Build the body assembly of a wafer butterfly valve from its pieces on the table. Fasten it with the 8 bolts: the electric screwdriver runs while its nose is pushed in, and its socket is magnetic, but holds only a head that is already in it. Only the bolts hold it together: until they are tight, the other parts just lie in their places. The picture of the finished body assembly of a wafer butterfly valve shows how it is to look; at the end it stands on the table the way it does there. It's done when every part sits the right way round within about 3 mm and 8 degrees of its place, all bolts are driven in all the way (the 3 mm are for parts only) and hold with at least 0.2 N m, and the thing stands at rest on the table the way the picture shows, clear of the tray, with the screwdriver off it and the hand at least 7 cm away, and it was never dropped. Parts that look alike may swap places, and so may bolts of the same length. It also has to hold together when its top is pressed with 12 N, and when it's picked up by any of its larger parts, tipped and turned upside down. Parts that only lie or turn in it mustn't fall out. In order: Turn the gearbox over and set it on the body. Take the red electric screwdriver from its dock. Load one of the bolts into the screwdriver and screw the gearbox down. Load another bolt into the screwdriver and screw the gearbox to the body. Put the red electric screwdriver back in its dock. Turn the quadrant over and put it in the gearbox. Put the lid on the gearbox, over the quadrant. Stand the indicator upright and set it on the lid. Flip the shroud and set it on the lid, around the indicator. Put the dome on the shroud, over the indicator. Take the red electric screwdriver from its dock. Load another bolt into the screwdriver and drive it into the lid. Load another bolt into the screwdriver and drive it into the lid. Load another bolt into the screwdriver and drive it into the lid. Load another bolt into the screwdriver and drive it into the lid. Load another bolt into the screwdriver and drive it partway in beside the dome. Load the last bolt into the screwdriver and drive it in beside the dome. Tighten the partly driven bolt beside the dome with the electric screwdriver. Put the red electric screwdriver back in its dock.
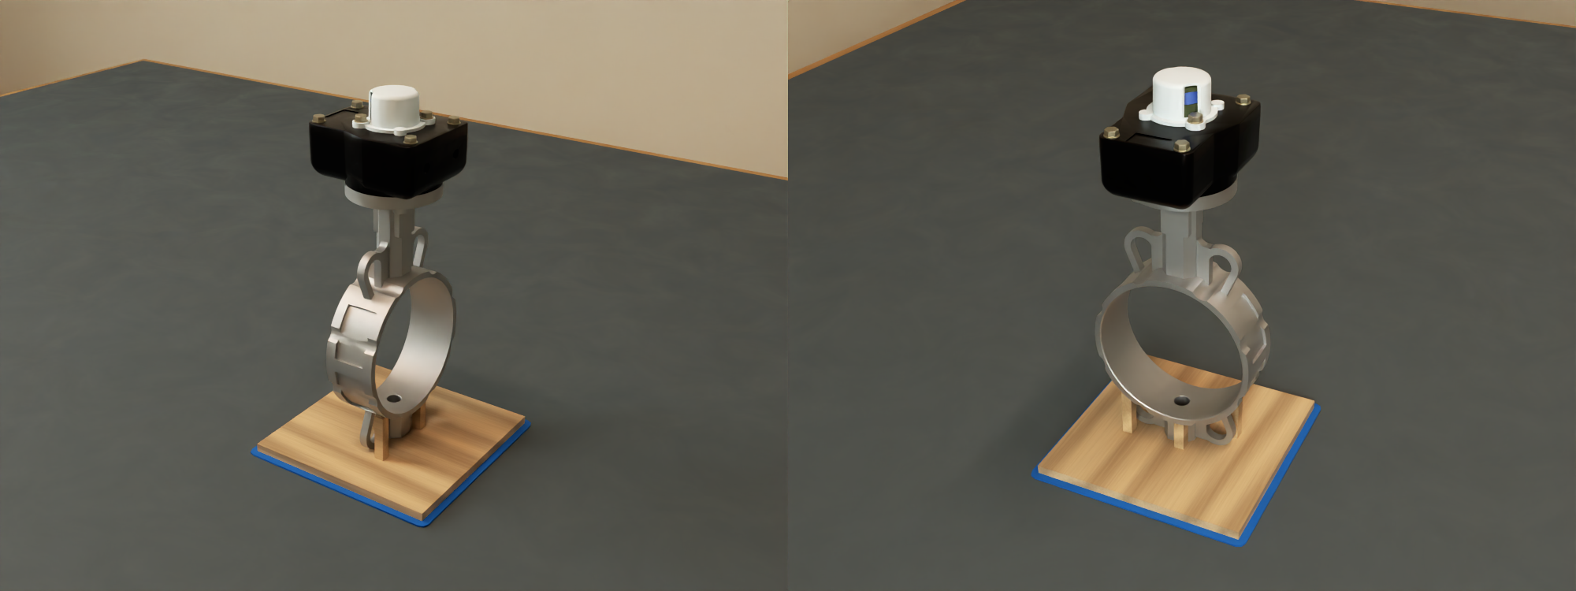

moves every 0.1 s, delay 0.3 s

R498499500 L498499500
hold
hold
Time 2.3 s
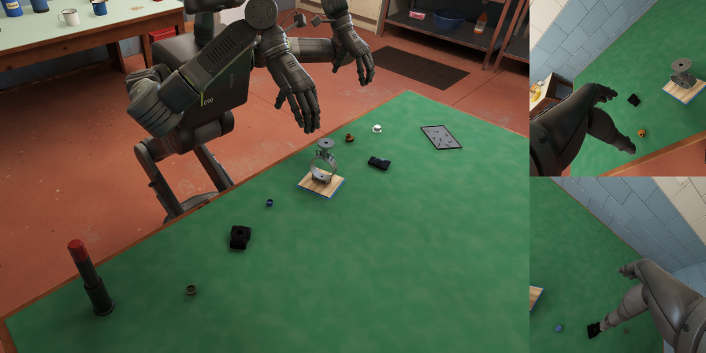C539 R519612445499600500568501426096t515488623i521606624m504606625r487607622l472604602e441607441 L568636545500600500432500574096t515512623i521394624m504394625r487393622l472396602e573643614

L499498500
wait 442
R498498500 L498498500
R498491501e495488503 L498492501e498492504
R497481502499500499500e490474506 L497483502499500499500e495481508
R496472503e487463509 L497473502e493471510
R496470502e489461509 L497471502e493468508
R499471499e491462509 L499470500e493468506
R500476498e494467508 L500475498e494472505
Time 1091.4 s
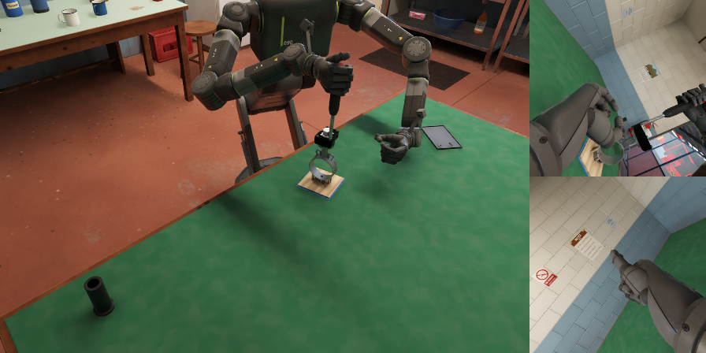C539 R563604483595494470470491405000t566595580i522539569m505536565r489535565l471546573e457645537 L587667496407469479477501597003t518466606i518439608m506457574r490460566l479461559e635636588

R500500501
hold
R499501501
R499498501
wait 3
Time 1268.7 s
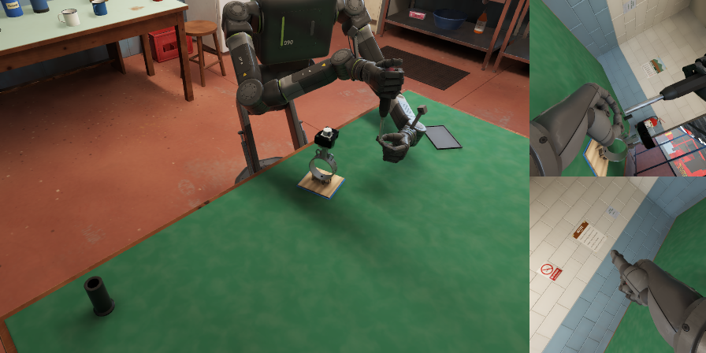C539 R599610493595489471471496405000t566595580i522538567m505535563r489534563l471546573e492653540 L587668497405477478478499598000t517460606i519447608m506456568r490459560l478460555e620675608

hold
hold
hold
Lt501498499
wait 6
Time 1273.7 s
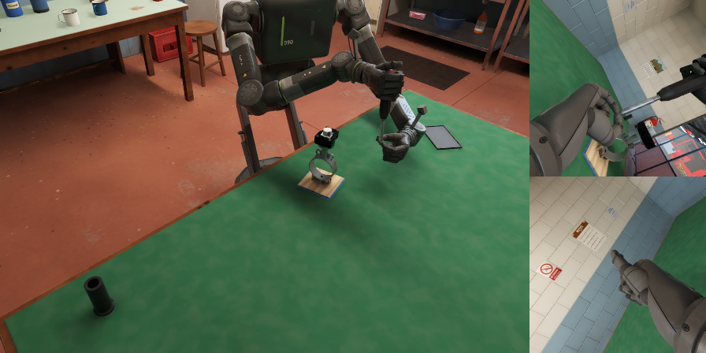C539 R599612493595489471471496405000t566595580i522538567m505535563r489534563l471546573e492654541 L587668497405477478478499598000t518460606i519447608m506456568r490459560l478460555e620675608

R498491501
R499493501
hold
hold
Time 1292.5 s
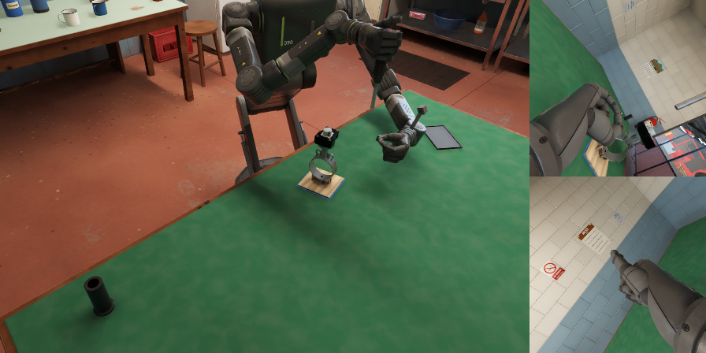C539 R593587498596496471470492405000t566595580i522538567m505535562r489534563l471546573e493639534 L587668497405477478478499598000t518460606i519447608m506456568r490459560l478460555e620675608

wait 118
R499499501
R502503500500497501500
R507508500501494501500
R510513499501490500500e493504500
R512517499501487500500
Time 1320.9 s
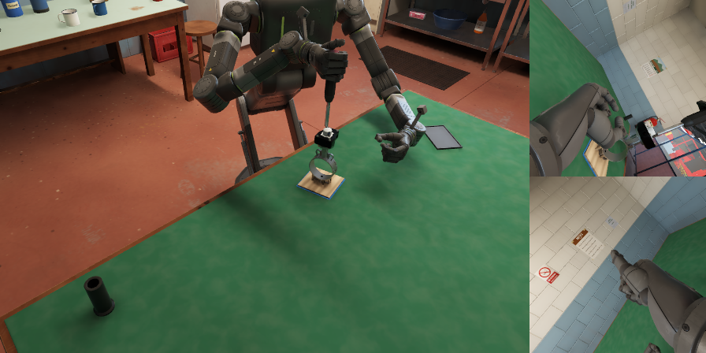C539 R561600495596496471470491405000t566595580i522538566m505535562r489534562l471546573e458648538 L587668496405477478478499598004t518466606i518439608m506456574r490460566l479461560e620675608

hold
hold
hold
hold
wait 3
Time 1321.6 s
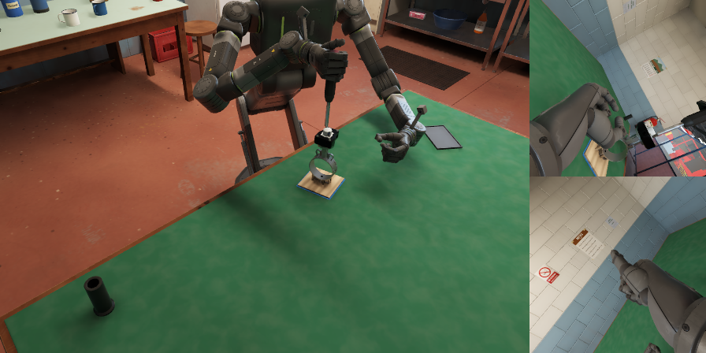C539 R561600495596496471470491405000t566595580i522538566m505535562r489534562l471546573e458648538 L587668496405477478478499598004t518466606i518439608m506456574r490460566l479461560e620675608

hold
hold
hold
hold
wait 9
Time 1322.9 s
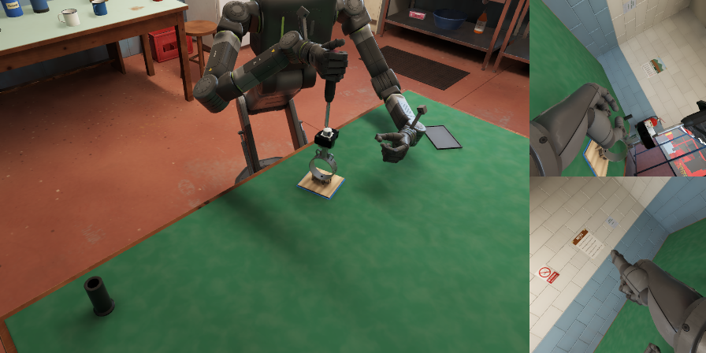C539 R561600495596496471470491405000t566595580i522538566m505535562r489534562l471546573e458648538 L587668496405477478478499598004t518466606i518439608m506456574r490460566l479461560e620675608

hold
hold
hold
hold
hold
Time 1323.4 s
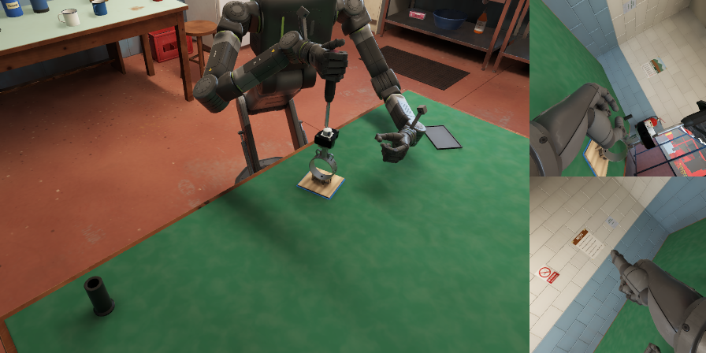C539 R561600495596496471470491405000t566595580i522538566m505535562r489534562l471546573e458648538 L587668496405477478478499598004t518466606i518439608m506456574r490460566l479461560e620675608

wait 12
R500498502501500501500
R501498502502501502500
hold
hold
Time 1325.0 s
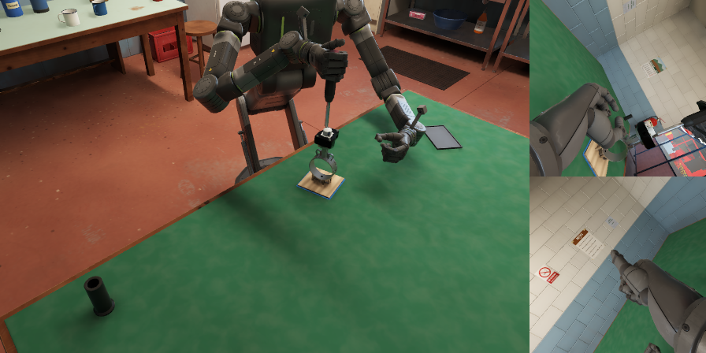C539 R561600495596496471470491405000t566595580i522538566m505535562r489534562l471546573e458648538 L587668496405477478478499598004t518466606i518439608m506456574r490460566l479461560e620675608

hold
R499499501
hold
hold
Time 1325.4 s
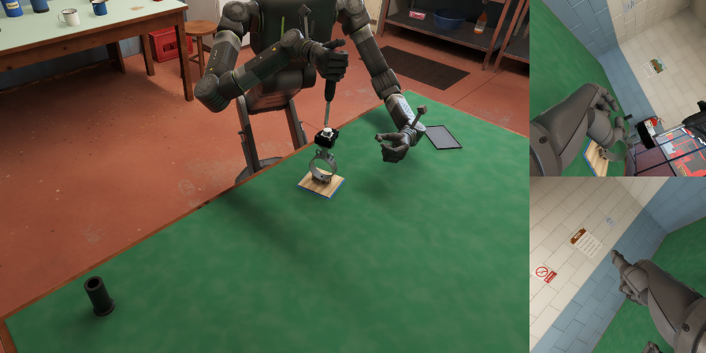C539 R561600495595498470470492405000t566595580i522538566m505535562r489534562l471546573e459648537 L587668496405477478478499598004t518466606i518439608m506456574r490460566l479461560e620675608

hold
hold
hold
hold
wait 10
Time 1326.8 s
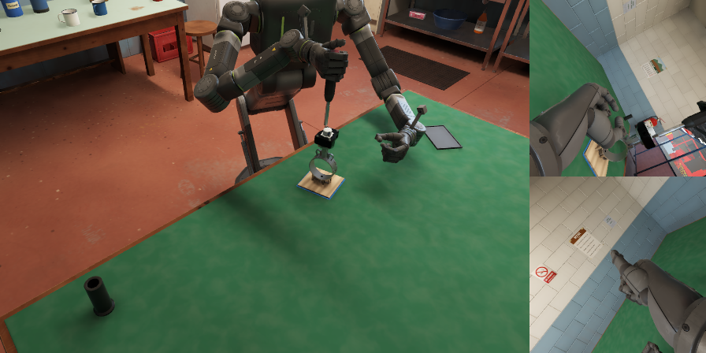C539 R561600495595497470470492405000t566595580i522538566m505535562r489534562l471546573e459648538 L587668496405477478478499598004t518466606i518439608m506456574r490460566l479461560e620675608

hold
hold
hold
hold
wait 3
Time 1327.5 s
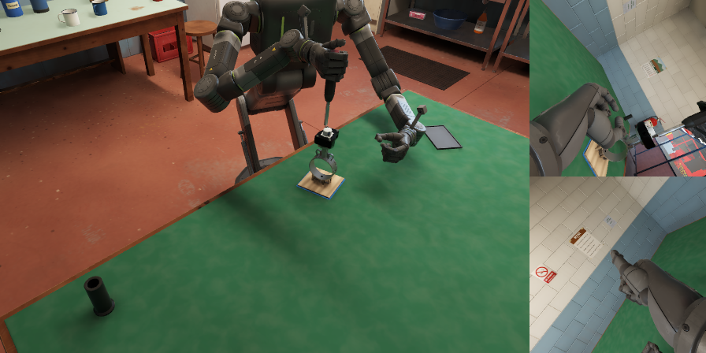C539 R561600495595497470470492405000t566595580i522538566m505535562r489534562l471546573e459648538 L587668496405477478478499598004t518466606i518439608m506456574r490460566l479461560e620675608

hold
hold
hold
hold
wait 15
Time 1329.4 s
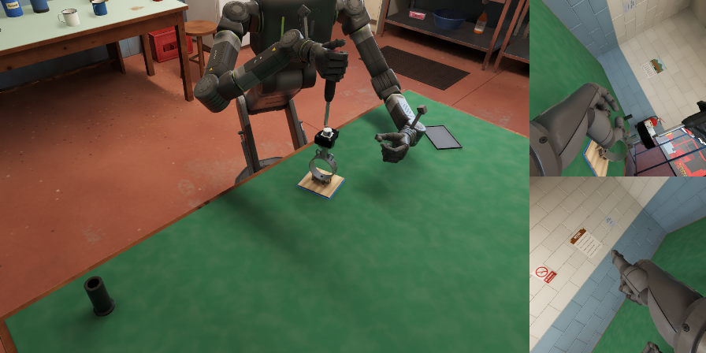C539 R561600495595497470470492405000t566595580i522538566m505535562r489534562l471546573e459648538 L587668496405477478478499598004t518466606i518439608m506456574r490460566l479461560e620675608

R500498501
R501499500
R501501500
R500502501
hold
R499500502
R500500501
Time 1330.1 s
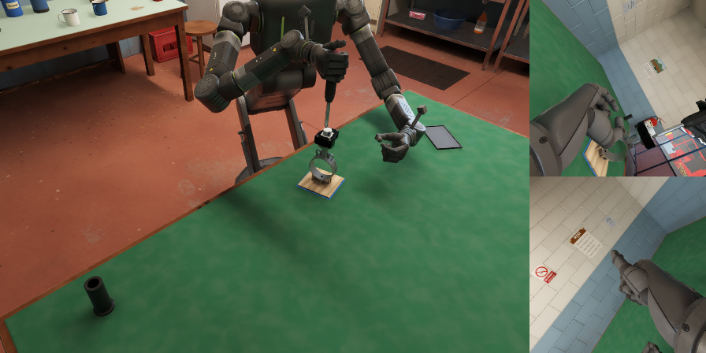C539 R562601494595498470470492405000t566595580i522538566m505535562r489534562l471546573e459648538 L587668496405477478478499598004t518466606i518439608m506456574r490460566l479461560e620675608

R500500500
hold
hold
R500499501
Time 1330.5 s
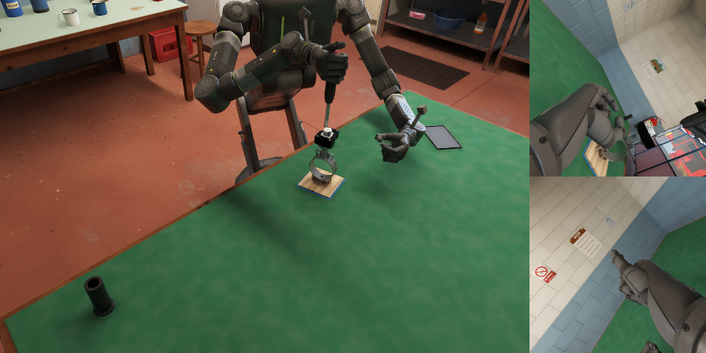C539 R562602494595497470470492405000t566595580i522538566m505535562r489534562l471546573e459649538 L587668496405477478478499598004t518466606i518439608m506456574r490460566l479461560e620675608

R500499502
hold
R499498502
hold
R499499500
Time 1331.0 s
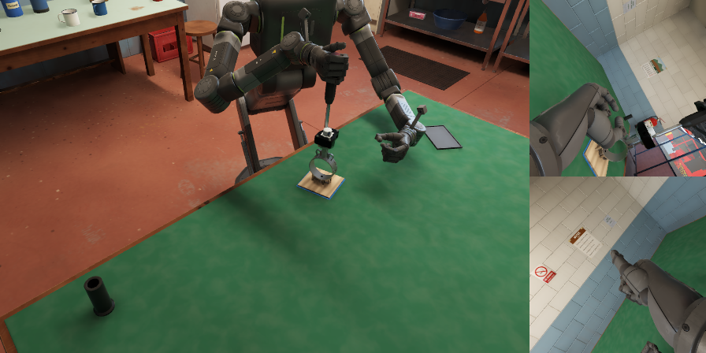C539 R562602494595498470470492405000t566595580i522538566m505535562r489534562l471546573e459649538 L587668496405477478478499598004t518466606i518439608m506456574r490460566l479461560e620675608

hold
R500499501
hold
R500499502
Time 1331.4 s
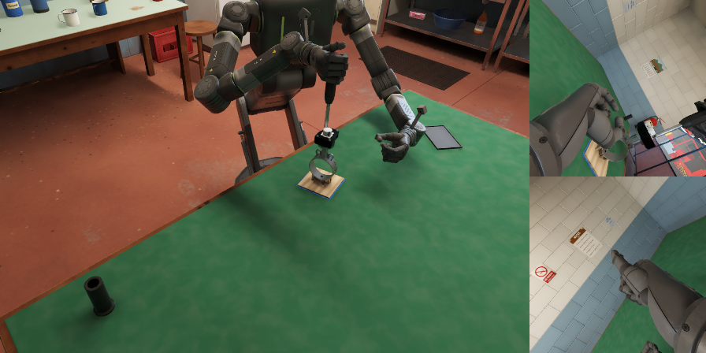C539 R562602494595497470470492405000t566595580i522538566m505535562r489534562l471546573e459649538 L587668496405477478478499598004t518466606i518439608m506456574r490460566l479461560e620675608

R500500502
R499501502
hold
R499500501
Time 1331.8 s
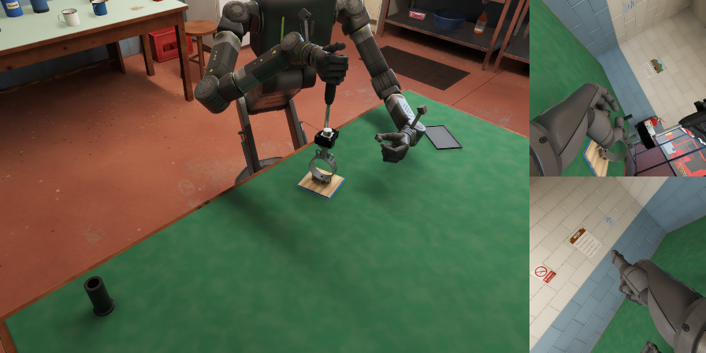C539 R562602494595498470470492405000t566595580i522538566m505535562r489534562l471546573e459649538 L587668496405477478478499598004t518466606i518439608m506456574r490460566l479461560e620675608

R500500501
hold
R500500501
R500500501e498498499
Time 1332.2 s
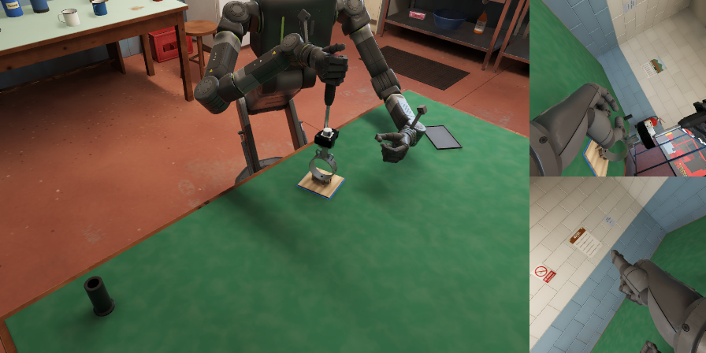C539 R561603494595497470470492405000t566595580i522538566m505535562r489534562l471546573e459650539 L587668496405477478478499598004t518466606i518439608m506456574r490460566l479461560e620675608

hold
hold
R499499501
R499500501
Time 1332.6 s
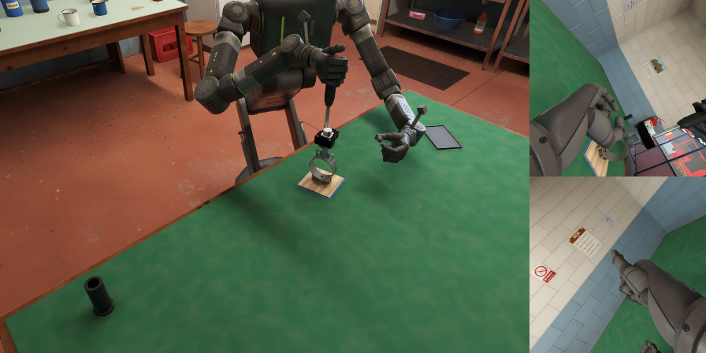C539 R562604494595497470470492405000t566595580i522538566m505535562r489534562l471546573e459650539 L587668496405477478478499598004t518466606i518439608m506456574r490460566l479461560e620675608

hold
R500498501
hold
hold
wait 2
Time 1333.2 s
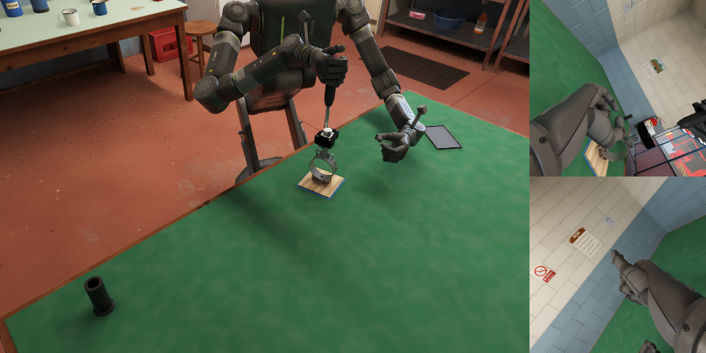C539 R562604494595498470470492405000t566595580i522538566m505535562r489534562l471546573e458650539 L587668497405477478478499598004t518466606i518439608m506456574r490460566l479461560e620675608

hold
hold
hold
hold
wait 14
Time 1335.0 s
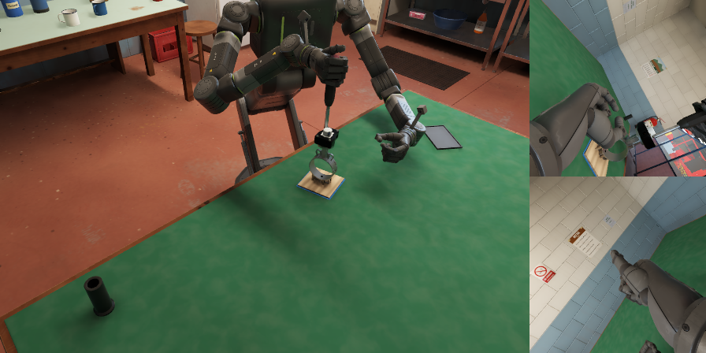C539 R562604494595498470470492405000t566595580i522538566m505535562r489534562l471546573e458650539 L587668496405477478478499598004t518466606i518439608m506456574r490460566l479461560e620675608

hold
hold
hold
hold
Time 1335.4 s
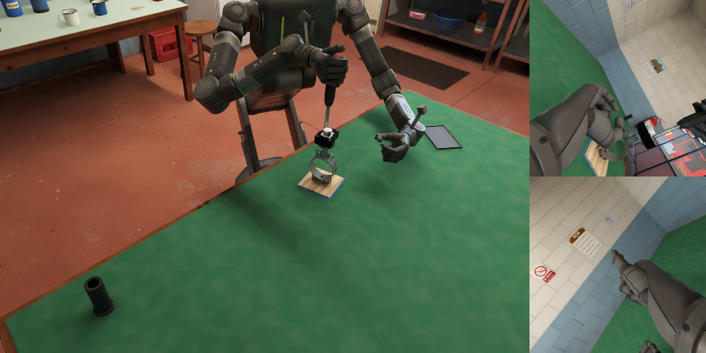C539 R562604494595498470470492405000t566595580i522538566m505535562r489534562l471546573e458650539 L587668496405477478478499598004t518466606i518439608m506456574r490460566l479461560e620675608

hold
hold
hold
hold
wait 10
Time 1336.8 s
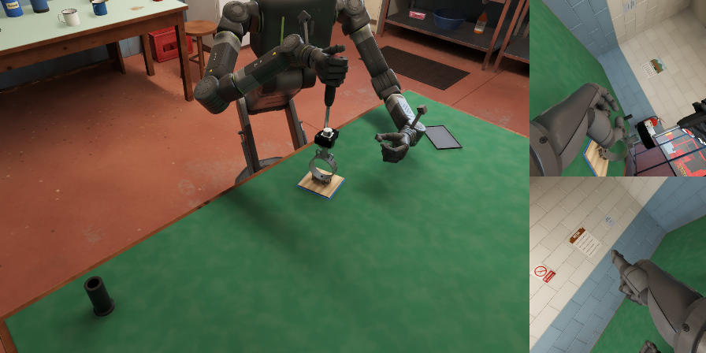C539 R562604494595498470470492405000t566595580i522538566m505535562r489534562l471546573e458650539 L587668496405477478478499598004t518466606i518439608m506456574r490460566l479461560e620675608

hold
hold
hold
hold
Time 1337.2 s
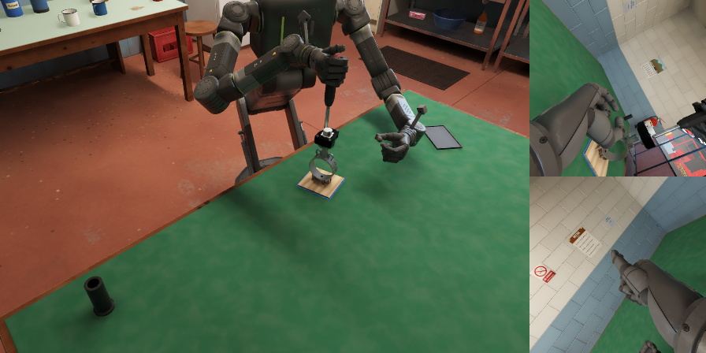C539 R562604494595498470470492405000t566595580i522538566m505535562r489534562l471546573e458650539 L587668496405477478478499598004t518466606i518439608m506456574r490460566l479461560e620675608

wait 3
R499499501
R500501502
R500502502
R500503501
R500504500
R500504500
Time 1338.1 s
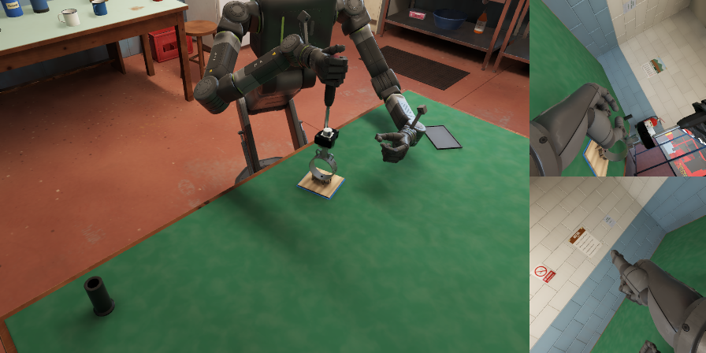C539 R561604494595497470470492405000t566595580i522538566m505535562r489534562l471546573e458650539 L587668497405477478478499598004t518466606i518439608m506456574r490460566l479461560e620675608

hold
hold
R500503501
hold
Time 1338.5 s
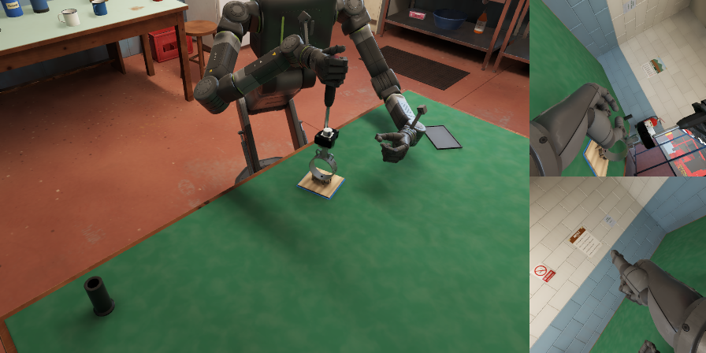C539 R562604495595498470470492405000t566595580i522538566m505535562r489534562l471546573e458650539 L587668497405477478478499598004t518466606i518439608m506456574r490460566l479461560e620675608

hold
R499503500
hold
R499504500
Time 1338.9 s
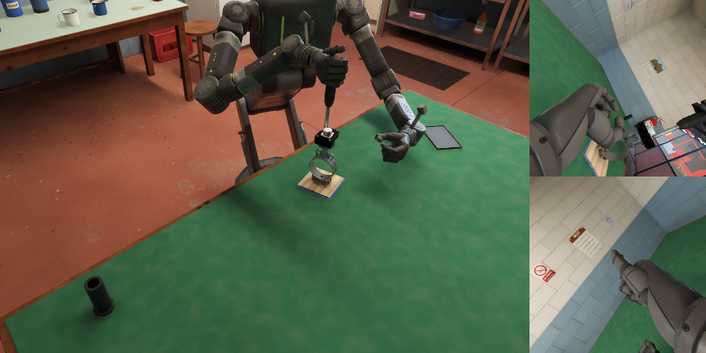C539 R562604495595498470470492405000t566595580i522538566m505535562r489534562l471546573e458650539 L587668497405477478478499598004t518466606i518439608m506456574r490460566l479461560e620675608

hold
hold
R499503501
R499503502500500499500
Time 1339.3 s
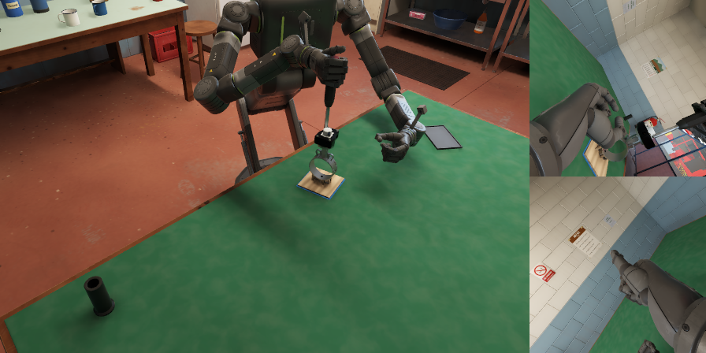C539 R562605495595498470470492405000t566595580i522538566m505535562r489534562l471546573e458650539 L587668497405477478478499598004t518466606i518439608m506456574r490460566l479461560e620675608

R499503502499500499500
hold
R500503501
R499503501
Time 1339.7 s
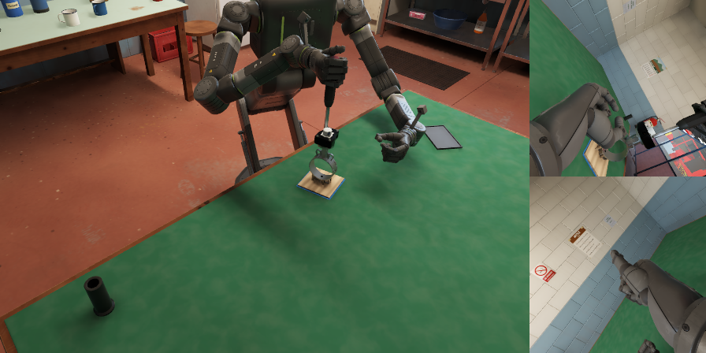C539 R562605495595498470470491405000t566595580i522538566m505535562r489534562l471546573e458651539 L587668497405477478478499598004t518466606i518439608m506456574r490460566l479461560e620675608

R499503502499500499500
hold
R499503502
hold
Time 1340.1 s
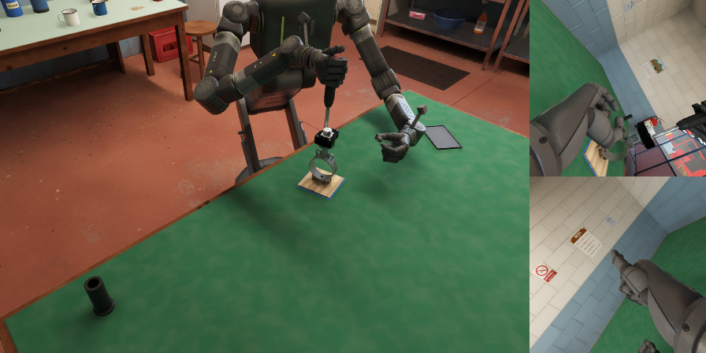C539 R562605495595497470470491405000t566595580i522538566m505535562r489534562l471546573e458651539 L587668497405477478478499598004t518466606i518439608m506456574r490460566l479461560e620675608

R499503501
R499503502499500499500
hold
hold
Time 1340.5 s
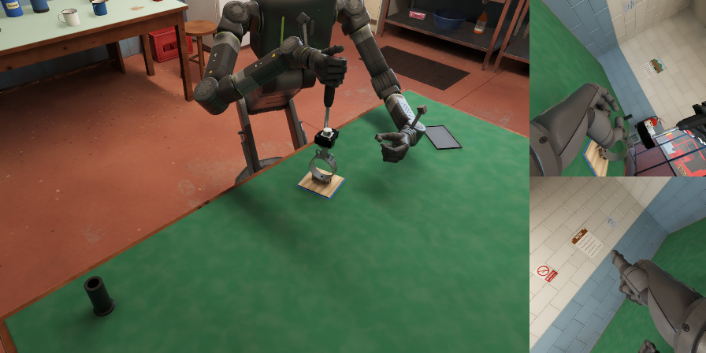C539 R561605496595497470470490405000t566595580i522538566m505535562r489534562l471546573e458652540 L587668497405477478478499598004t518466606i518439608m506456574r490460566l479461560e620675608

hold
R500504500
hold
hold
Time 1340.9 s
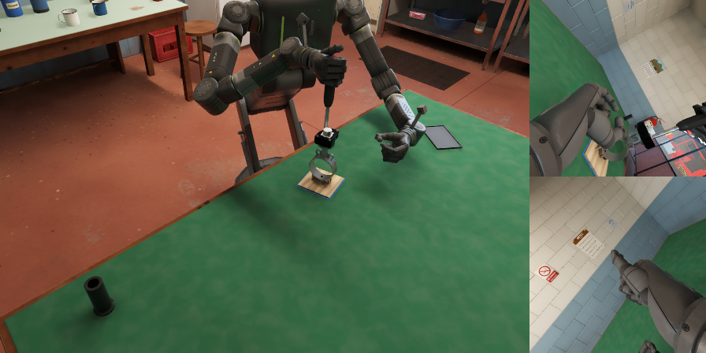C539 R561605497595496470470489405000t566595580i522538566m505535562r489534562l471546573e458652540 L587667497405477478478499598004t518466606i518439608m506456574r490460566l479461560e620675608

hold
hold
hold
hold
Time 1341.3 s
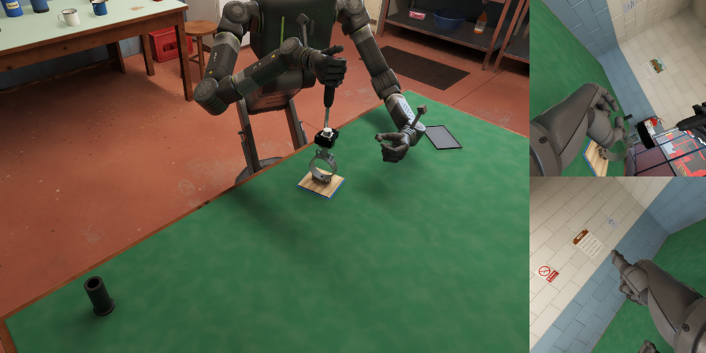C539 R561605496595496470470489405000t566595580i522538566m505535562r489534562l471546573e458652540 L587667497405477478478499598004t518466606i518439608m506456574r490460566l479461560e620675608

hold
R499504500
hold
hold
